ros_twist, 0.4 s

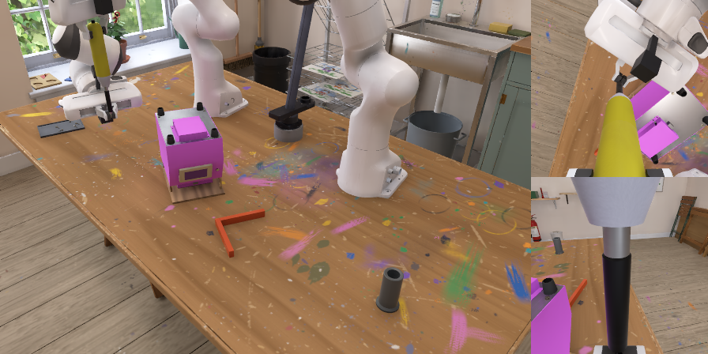R 581 -86 236, 21 97 -16, 98 -21 0, 2. L 582 -75 451, 0 0 -100, -93 -36 0, 34. Camera 1031 974 735, -58 -61 -54, -73 69 0

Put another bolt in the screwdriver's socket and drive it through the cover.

right_twist: {linear: {x: -0.002, y: 0.001, z: -0.002}, angular: {x: 0.00, y: 0.00, z: 0.00}}
right_gripper: {position: 0.005}
left_twist: {linear: {x: -0.004, y: 0.003, z: 0.000}, angular: {x: 0.00, y: 0.02, z: 1.46}}
left_gripper: {position: 0.000}
